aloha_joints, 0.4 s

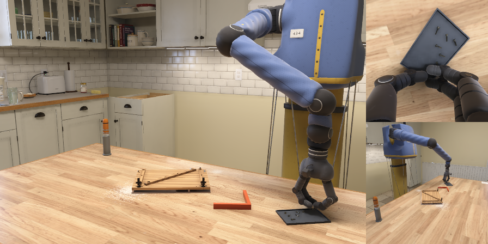R joints 79 -2 -117 75 -61 -4 -84, 713 176 26, -1 0 -100, -31 -95 0, 0, tips 0 -10 159, 15 8 160, -15 7 159. Torso joints 874. Base. Camera 1840 363 523, -83 -52 -19, -53 85 0
[1.374, -0.030, -2.044, 1.304, -1.073, -0.074, -1.465, 0.00, 0.000, -0.010, 0.159, 0.015, 0.008, 0.160, -0.015, 0.007, 0.159, 0.874, 0.000, 0.000, 0.000]

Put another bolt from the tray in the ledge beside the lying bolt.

[1.407, 0.049, -2.022, 1.404, -1.093, -0.092, -1.406, 0.00, 0.000, -0.009, 0.158, 0.015, 0.006, 0.159, -0.015, 0.007, 0.159, 0.875, 0.000, 0.000, 0.000]
